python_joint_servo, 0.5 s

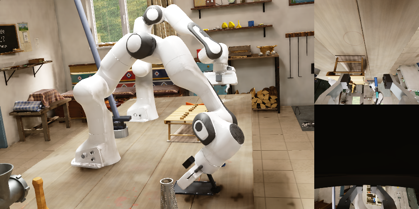R joints -5 48 -24 102 10 79 -17, 478 -600 21, -67 22 -70, -31 -95 0, 13. L joints -9 6 6 138 35 45 -126, 531 337 164, -5 -42 -91, 99 -11 0, 60. Camera 720 -1784 579, -26 94 -22, 97 24 -9
right.servo_j([-0.094, 0.837, -0.423, 1.772, 0.175, 1.380, -0.299])
right.gripper.move(0.013)
left.servo_j([-0.156, 0.109, 0.099, 2.415, 0.606, 0.791, -2.204])
left.gripper.move(0.060)

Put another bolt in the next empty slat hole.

right.servo_j([-0.094, 0.837, -0.423, 1.774, 0.176, 1.377, -0.298])
right.gripper.move(0.028)
